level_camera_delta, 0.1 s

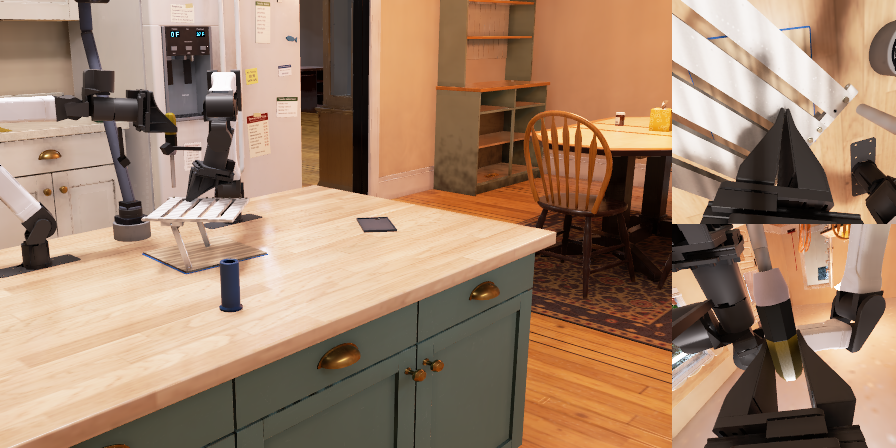R -419 235 1866, 90 9 43, -43 0 90, 27. L -372 400 1815, -27 96 -2, -38 -8 92, 3. Camera 548, 0 25 97, 100 0 0

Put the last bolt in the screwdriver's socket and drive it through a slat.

R500499500500500500490 L500500500500500500501
